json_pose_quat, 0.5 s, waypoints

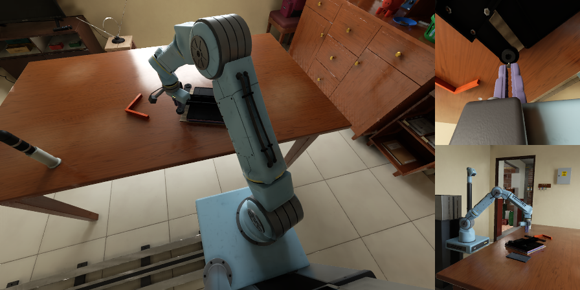R 586 211 95, 3 -4 -100, -76 -64 0, 6. Base. Camera 8 168 612, 52 -13 -84, -24 -97 0
{"arm": {"position": [0.586, 0.211, 0.095], "rotation": [0.012, 0.906, -0.422, 0.021], "gripper": 0.006}, "base": [0.000, 0.000, 0.000]}

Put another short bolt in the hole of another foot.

{"arm": {"position": [0.582, 0.215, 0.074], "rotation": [0.067, 0.895, -0.416, 0.149]}}
